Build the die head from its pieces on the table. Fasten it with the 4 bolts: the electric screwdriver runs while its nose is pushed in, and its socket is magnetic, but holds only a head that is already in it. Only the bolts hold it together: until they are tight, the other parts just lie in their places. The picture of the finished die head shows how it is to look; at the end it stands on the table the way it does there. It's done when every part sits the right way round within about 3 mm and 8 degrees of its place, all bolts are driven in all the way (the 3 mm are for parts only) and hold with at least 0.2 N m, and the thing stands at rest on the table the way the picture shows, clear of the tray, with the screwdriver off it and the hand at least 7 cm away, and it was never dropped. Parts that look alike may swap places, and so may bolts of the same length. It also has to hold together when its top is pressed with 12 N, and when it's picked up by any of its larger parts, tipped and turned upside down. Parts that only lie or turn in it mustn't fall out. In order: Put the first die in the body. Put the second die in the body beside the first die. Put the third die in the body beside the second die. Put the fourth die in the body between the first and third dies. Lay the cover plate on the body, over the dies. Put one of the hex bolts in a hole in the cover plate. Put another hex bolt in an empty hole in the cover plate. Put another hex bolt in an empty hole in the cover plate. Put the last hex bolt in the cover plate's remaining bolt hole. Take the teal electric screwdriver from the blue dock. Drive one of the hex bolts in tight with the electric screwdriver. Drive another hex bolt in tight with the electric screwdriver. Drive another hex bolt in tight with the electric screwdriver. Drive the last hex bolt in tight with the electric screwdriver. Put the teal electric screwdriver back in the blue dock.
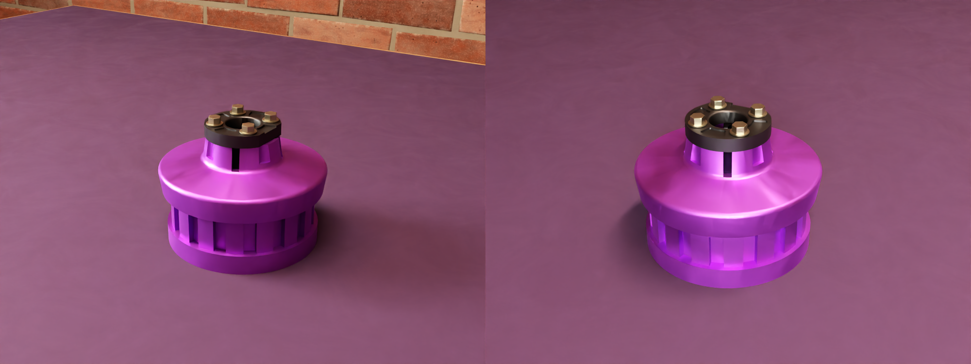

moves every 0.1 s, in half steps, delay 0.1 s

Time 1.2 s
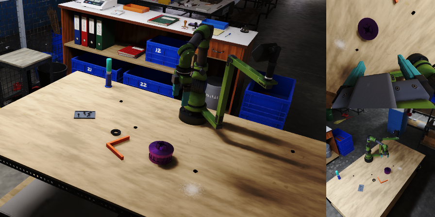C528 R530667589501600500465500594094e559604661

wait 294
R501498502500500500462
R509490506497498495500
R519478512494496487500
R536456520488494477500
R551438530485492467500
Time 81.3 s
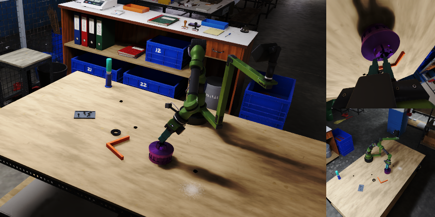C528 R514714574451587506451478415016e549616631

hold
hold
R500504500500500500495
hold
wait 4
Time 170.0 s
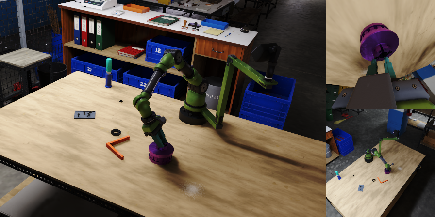C528 R516713564550586495548477585022e520631630

hold
R501504502500500500496
hold
hold
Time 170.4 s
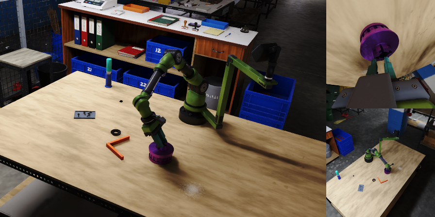C528 R516713564551586495549477584022e520631630

R500504500501498502506
R500504500501498502490
R500504500500500500497
hold
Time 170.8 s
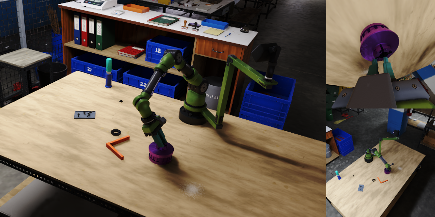C528 R516714564550586495548477585018e520631630

hold
hold
hold
hold
R499498503
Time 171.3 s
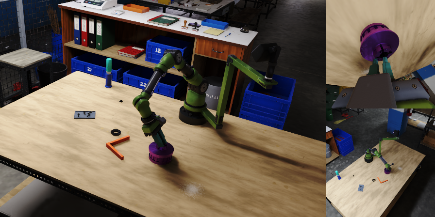C528 R516714564550586495548477584015e520631630

R498492501500500500507
R498490497
R497492495
hold
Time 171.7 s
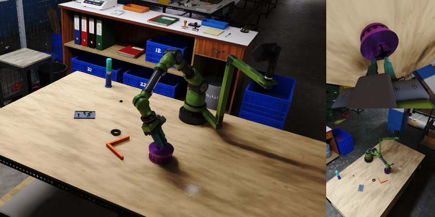C528 R516712564550586495548477584022e520630630

hold
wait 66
R498494501500498500500
R497488507498496501500
R490484522493488504500
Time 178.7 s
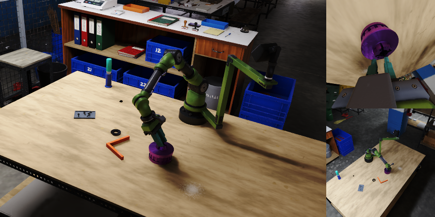C528 R515711564550586495548477585022e520631630

R481484542485478507522
R470488563476464510500
R462494579471454513500
R458496589470448516500
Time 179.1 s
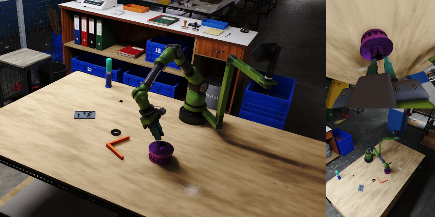C528 R511708572547588493534489594022e520625637

R456498590473446517500
R455498588474444516500
R455496588475444517500
R458500589476444519500
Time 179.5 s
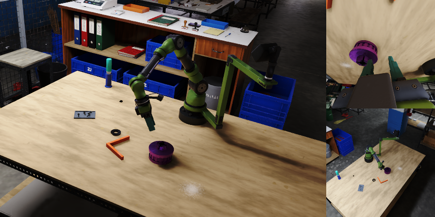C528 R502708592539591490494513599044e522618652

R460504588478442518500
R461506589480442517500
R460506592483442518500
R460508592483440518500
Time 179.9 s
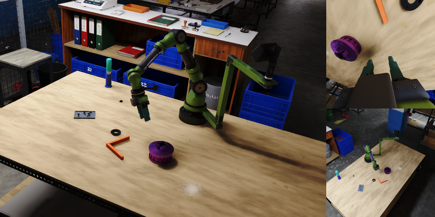C528 R491708614530595488447527580044e526613665

R459510590484440517500
R458512589487440517500
R457514591490440518500
R458514593490440518500
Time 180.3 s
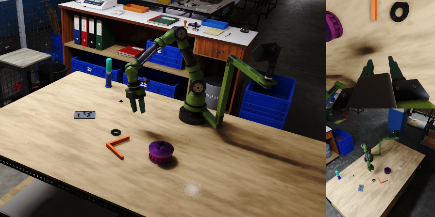C528 R483710631524596488417527550044e526612672

R459512595491438517500e496506544
R458514593493438516500
R458516589495438515500
R458516589498438515500
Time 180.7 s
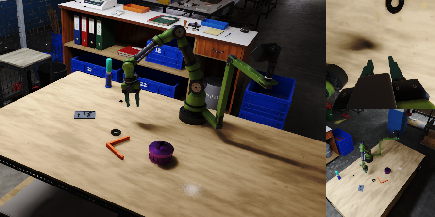C528 R474714652516598489402517505044e526614681

R458516593498438515500
R459516595498438513500
R458516593500436512500e487518533
R457518591502436511500e485518521
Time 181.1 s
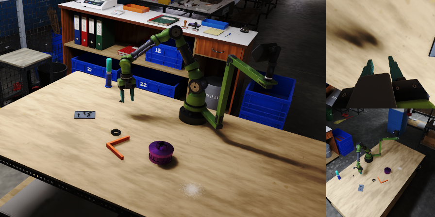C528 R465717672510599493409506459044e523617690

R457518591503438512500
R459520590503438510500e483524529
R463524586505442509500e480526524
R470528567504452507500
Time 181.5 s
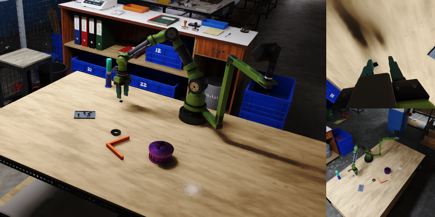C528 R456721693504600497438500422044e519622697

R481532549503466505500
R489530528502482503500e490524530
R493524511501494502500
R497514502
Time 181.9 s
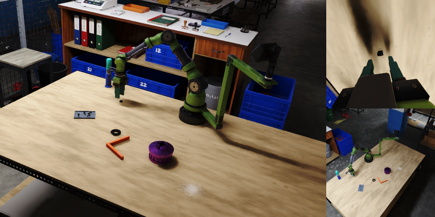C528 R451728704501600499461500408044e516628703

R499504498
hold
hold
hold
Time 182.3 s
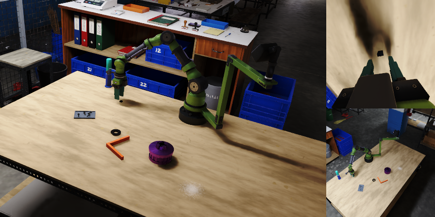C528 R450730704501600500461500408044e515629704

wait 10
R502504499500500500497
R501508497
R501514497e493502492
R502518499
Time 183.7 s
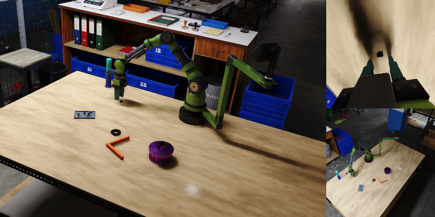C528 R451731704501600500461500408044e514629703

R502520499
R500518500500500500497
R498512501
R498506501500500500497
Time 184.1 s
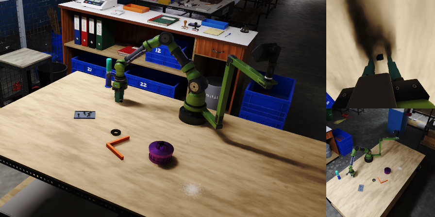C528 R451735704501600500461500408038e513631703

hold
R500500500500500500497
hold
R500500500500500500497
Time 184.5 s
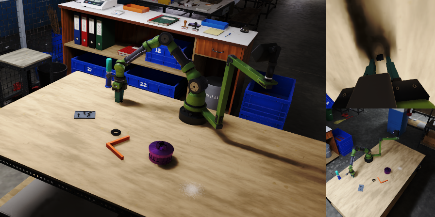C528 R451735704501600500461500408032e513631703

hold
R500500500500500500497
hold
R500500500500500500497
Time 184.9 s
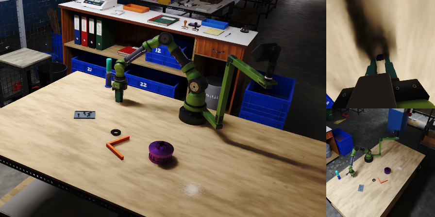C528 R451735704501600500461500408026e513631703

hold
R500500500500500500497
hold
R500500500500500500497
